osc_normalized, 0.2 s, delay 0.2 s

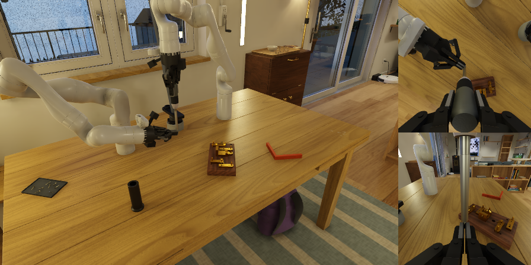R 334 -191 177, -1 96 -27, 100 1 0, 1. L 333 -168 369, 0 1 -100, -63 78 0, 31. Camera 1186 -616 687, -73 49 -48, 57 82 -3

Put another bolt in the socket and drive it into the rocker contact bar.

[0.003, 0.001, -0.003, 0.000, 0.000, 0.000, 0.61, 0.000, 0.000, 0.000, 0.000, 0.000, 0.000, 1.00]
